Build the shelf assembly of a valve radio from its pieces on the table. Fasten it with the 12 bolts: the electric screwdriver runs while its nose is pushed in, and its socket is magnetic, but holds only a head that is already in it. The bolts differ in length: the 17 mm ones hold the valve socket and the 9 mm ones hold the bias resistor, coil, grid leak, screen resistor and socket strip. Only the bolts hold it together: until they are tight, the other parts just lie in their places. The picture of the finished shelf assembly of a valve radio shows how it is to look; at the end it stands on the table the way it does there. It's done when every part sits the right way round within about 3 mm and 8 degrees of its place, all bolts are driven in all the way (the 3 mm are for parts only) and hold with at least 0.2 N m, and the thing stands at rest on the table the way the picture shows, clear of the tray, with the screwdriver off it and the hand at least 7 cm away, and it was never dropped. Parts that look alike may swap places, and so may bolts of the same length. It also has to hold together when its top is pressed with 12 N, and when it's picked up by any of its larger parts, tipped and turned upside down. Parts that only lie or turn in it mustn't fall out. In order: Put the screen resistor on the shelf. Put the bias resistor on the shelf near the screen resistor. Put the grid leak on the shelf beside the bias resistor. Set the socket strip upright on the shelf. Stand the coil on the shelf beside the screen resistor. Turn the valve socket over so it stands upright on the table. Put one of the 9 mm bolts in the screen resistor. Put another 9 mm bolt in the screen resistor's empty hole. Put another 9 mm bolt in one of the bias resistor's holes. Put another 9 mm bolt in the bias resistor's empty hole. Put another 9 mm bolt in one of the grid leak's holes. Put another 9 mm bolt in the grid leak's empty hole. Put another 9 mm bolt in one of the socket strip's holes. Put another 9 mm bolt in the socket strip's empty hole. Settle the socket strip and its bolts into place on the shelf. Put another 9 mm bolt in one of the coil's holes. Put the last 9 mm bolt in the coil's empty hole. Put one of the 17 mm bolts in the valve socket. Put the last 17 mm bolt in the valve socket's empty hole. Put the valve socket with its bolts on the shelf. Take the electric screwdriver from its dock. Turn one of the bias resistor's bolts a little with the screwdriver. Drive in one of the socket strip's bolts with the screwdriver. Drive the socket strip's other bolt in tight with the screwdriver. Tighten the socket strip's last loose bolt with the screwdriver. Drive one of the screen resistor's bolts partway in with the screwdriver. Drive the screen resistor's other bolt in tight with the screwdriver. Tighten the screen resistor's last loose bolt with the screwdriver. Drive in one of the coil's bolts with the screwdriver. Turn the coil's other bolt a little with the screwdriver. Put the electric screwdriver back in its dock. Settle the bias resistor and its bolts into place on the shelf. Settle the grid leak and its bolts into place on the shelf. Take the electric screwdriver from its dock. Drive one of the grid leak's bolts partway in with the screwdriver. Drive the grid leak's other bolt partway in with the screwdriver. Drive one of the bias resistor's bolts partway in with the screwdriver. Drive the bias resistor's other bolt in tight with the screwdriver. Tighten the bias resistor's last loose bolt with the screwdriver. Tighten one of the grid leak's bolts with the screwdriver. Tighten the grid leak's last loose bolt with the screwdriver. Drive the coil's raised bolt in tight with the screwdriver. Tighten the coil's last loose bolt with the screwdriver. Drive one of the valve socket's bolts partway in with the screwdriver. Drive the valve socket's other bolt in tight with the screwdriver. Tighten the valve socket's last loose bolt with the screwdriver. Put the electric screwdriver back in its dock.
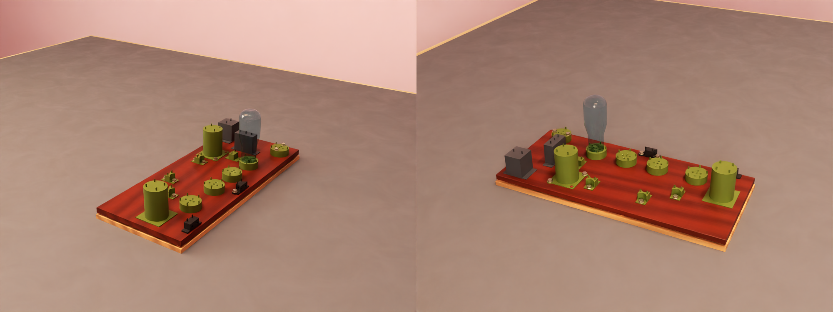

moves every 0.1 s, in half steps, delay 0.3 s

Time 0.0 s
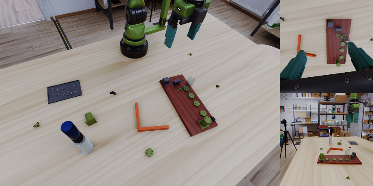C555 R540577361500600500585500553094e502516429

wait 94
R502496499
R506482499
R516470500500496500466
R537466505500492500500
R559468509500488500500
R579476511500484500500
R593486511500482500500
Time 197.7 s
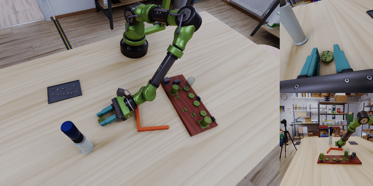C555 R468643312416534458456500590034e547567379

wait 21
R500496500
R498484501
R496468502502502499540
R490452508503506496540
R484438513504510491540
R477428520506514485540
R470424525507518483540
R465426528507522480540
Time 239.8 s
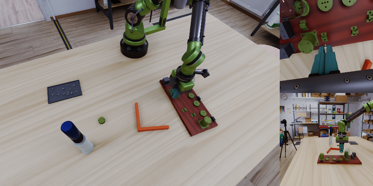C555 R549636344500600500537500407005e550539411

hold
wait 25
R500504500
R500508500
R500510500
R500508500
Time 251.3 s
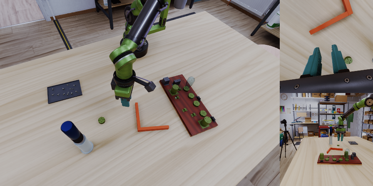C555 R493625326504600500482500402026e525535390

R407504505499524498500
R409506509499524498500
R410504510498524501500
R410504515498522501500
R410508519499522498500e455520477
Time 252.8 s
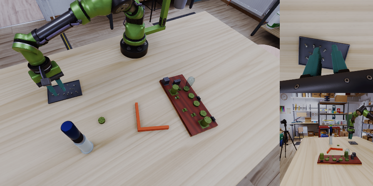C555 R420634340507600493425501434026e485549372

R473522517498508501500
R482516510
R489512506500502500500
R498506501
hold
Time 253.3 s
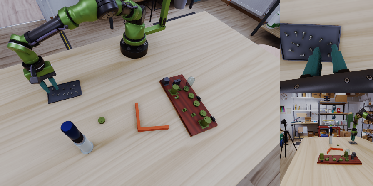C555 R409641347506599492418500442026e475555371

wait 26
R500500500500500500484
hold
hold
hold
hold
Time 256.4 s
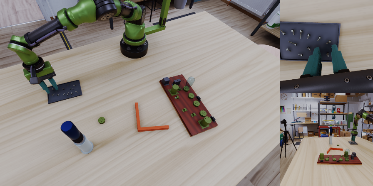C555 R408642347506599492418500443026e474556371

hold
R500502500500502500500
R497506499500510500500
R497510499500512500500
R500512500
R500512500
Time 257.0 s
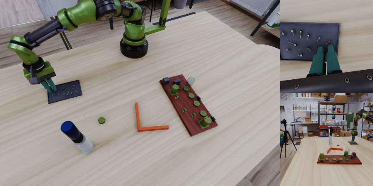C555 R408643347506599492417500444010e474556371

R500510500
R500506500500502500490
hold
hold
hold
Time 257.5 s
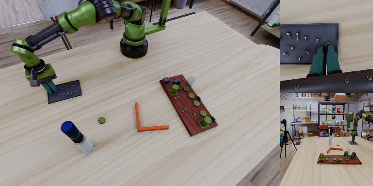C555 R408646347506599491415500448010e474558370

hold
hold
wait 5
Re485478519
hold
R498500501
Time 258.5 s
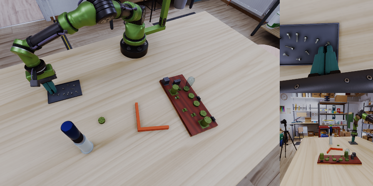C555 R408646347506599491414500448006e474558370

hold
hold
R500500500
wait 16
R502496499
R505486497497498499500
R515474494494498497500
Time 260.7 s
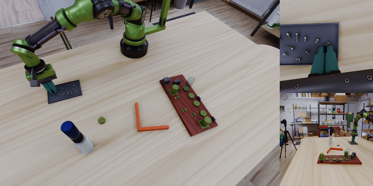C555 R408646347506599491414500448006e472555372

R534466486486498492500
R551462477479498486500
R568464470472498481500
R577470465468498479500
R581476460467498477500
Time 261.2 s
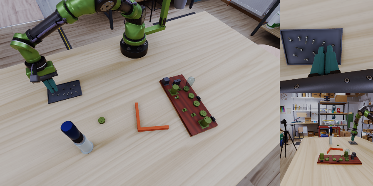C555 R413640345510598484415500447006e474550375

R583482459467496477500
R583488459464496476500
R581492460464498476500
R580492463466498475500
R583492464466496475500e498500501
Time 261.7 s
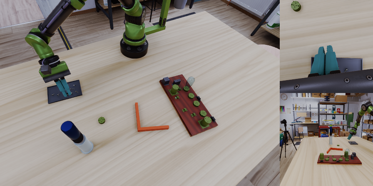C555 R434633334529585456416500445006e477540383

R581494465467496477500e504510486
R581500465467496477500
R582504467466498475500
R577506469467498477500e495532471
R564510474473498480500e502540462
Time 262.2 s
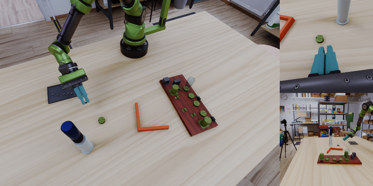C555 R457631324546559434418500443006e477538384

R550516479477498483500
R540518485483498486500
R526516490489498492500
R516514496494500497500
R509510500496500497500
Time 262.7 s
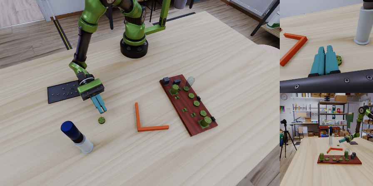C555 R474634317556530423419500442006e475547377

R504506500
hold
hold
hold
hold
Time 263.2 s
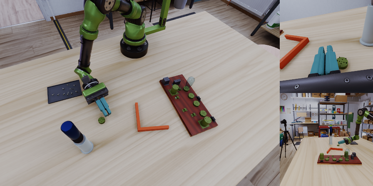C555 R478637316557524422419500441006e473551374

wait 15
R496502497
R489504492
R485504490
R483506489
R485506490
R489506492
R494508497
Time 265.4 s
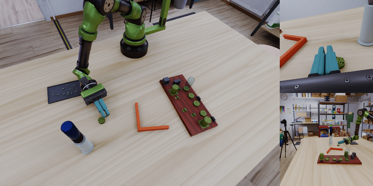C555 R476637314557525422419500441006e472553374

R497508499
R502506499
R502504499
R500504500
hold
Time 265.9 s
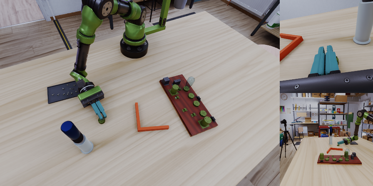C555 R473639313557525422419500441006e471555373

hold
hold
hold
Re493498504
R500500500500500500514
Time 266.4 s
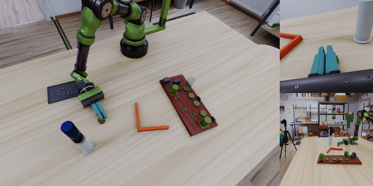C555 R473640313557525422419500441006e470556373

R500500500500500500504
R500498500500500500518
R500490500
R500488500
hold
hold
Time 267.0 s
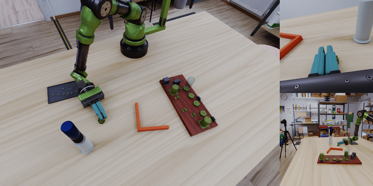C555 R473640313557524422419500441006e470556373

hold
hold
hold
hold
hold
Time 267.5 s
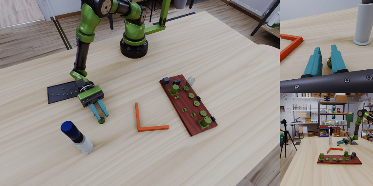C555 R473639313557525422419500441024e470554374

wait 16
R500498500
R502494499505498504500
R503490501512496509500
R503490501522494515500e548466504
R500496500531492524500
R500500500538490532500
R499504503542490536500
R498508505544490540500
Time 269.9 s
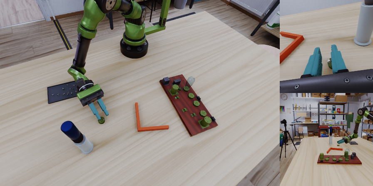C555 R474637313557535426421500439024e476550374

R496508505545490541500
R494508506544490542500
R493508504542490543500
R493508504542490543500
R491506505542490543500
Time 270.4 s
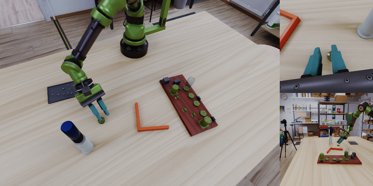C555 R473638314544577454427500431024e494542376

R494504506535490540500
R496504505530492534500
R495506503523494526500
R495508503518494520500
R496508502512496514500
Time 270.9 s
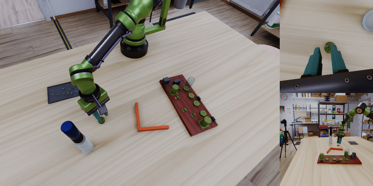C555 R471640315511599491435500424024e511548372

R498510501507498508500
hold
R501504502
hold
hold
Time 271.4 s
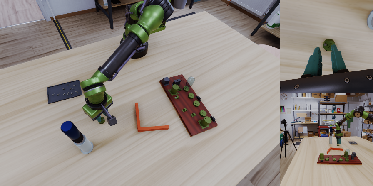C555 R470642316494600506438501422024e518555369

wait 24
R500500500500500500486
hold
hold
hold
hold
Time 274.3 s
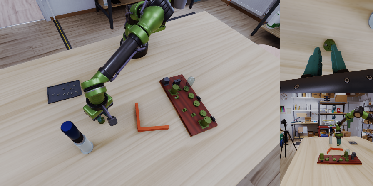C555 R470642316494600506438501422024e518555369

R500502500
R500506500498500501500
R500508500
R500508500
R500506500
R500504500500500500496
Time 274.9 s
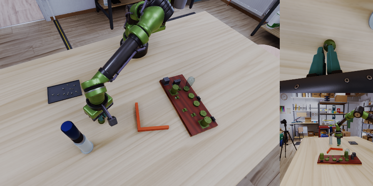C555 R470643316493600506438500422010e518555369

hold
hold
hold
hold
hold
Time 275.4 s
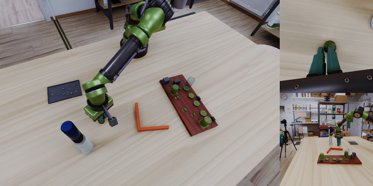C555 R470644316493600505438500421005e518556369

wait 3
Re489490501
hold
R497498499
R500494500
R500486500
R500480500
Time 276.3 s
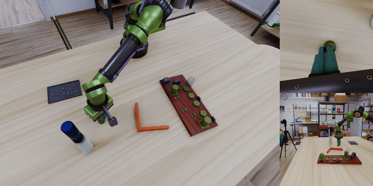C555 R470644316493600505438500422005e517554369

R500484500
hold
hold
hold
hold
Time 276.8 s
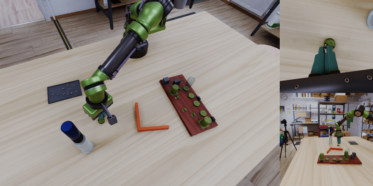C555 R470641316493600505438500421005e517553370

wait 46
R500498500
R505492502500492500500
R514484504500482500500
R524480507500470500500
R533478510500458500500
R541478512500446500500
R546480514502440499500
R549482514501436497500
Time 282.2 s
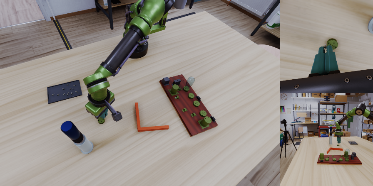C555 R473638317493600504449500414005e518549373

R550484516499436498500
R550486516500436500500
R549488514502436499500
R549490514501436497500
R550490516501436497500
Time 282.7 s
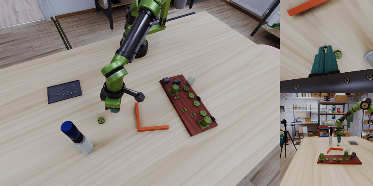C555 R485632320493600499502500400005e520539383

R553492517502436499500
R553492517502438499500
R552494515502438499500
R550496516502436499500
R553496517502436499500
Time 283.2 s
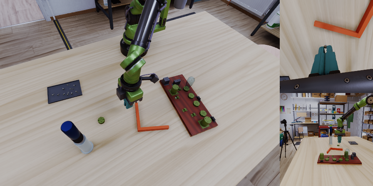C555 R499630325495600496560500420005e519532391

R554496516502436499500
R555498513502438499500
R555498513500438500500
R557498512500436500500
R559498511502436499500
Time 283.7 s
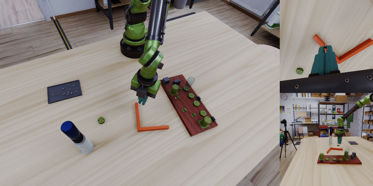C555 R513628329498600496595500468005e517528396

R559500511502438499500
R559502511500438500500
R556502511500438500500
R555502513500438500500
R553504514500436500500
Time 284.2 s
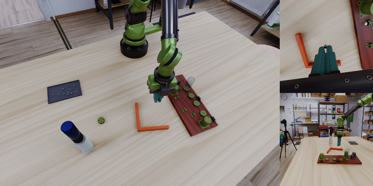C555 R529628332501600496596500527005e518527398

R554506516502436499500
R550506516502436499500
R545508519500436500500
R539512522501436502500
R534514525501436502500
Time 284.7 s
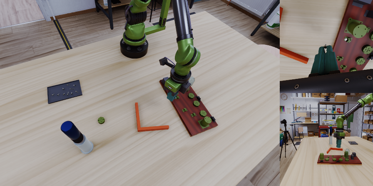C555 R544629336503600498564500577005e519528397

R530514525499436503500
R526516527499436503500
R522518524499442503500
R516518521499452503500
R512518518501464502500
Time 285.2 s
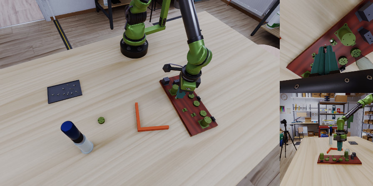C555 R554632341502600500508500600005e521529396

R509516513501474502500
R505514509500482500500
R503512505500490500500
R501506502
hold
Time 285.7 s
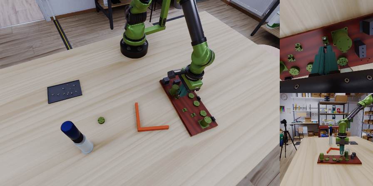C555 R559637347500600501467499595005e522530395

hold
hold
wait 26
R500502500500498500500
R500506500498496501500
R500510500498496501500
